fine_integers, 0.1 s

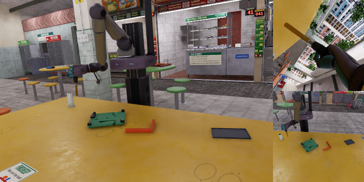R 372 -289 253, 0 -100 -7, 100 0 -4, 0, tips 35 64 103, 20 38 67, 6 37 67, -9 34 62, -22 33 58. Base. Camera 1481 742 421, -88 -42 -22, -41 91 -8
37199,-28890,25270,12484,12884,-12028,0,3471,6370,10268,1969,3809,6718,560,3708,6658,-920,3429,6172,-2226,3327,5787,0,0,0

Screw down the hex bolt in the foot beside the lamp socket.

40501,-24279,24428,11036,13717,-10726,0,3400,6460,10215,2098,4537,5867,545,4340,5989,-1048,4348,5412,-2124,4031,4999,-6,-1,-3
